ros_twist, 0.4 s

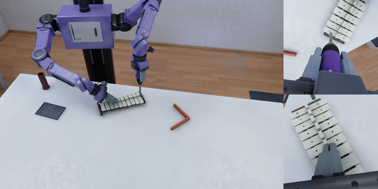R 549 191 48, 0 75 -66, 100 0 0, 2. L 522 341 206, 1 -1 -100, -82 -57 -1, 37. Base. Camera 1466 341 1040, -70 1 -72, 2 100 -1

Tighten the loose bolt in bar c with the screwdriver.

right_twist: {linear: {x: 0.000, y: 0.000, z: 0.000}, angular: {x: 0.00, y: 0.00, z: 0.00}}
right_gripper: {position: 0.000}
left_twist: {linear: {x: -0.105, y: -0.035, z: -0.006}, angular: {x: 0.00, y: 0.00, z: 0.00}}
left_gripper: {position: 0.027}
cmd_vel: {linear: {x: 0.000, y: 0.000}, angular: {z: 0.000}}
